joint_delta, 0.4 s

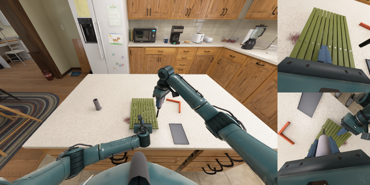R joints 57 18 -45 82 51 -113 -2, 522 -131 219, 0 0 -100, -71 71 0, 34. L joints 33 8 -77 83 -22 -71 -96, 500 -25 50, 83 0 -56, 0 -100 0, 0. Torso joints 455. Base. Head 0 39. Camera 114 0 634, 78 0 -63, 0 -100 0

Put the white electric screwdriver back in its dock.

R501499500499500499500467 L499500500494506503499500 E499500
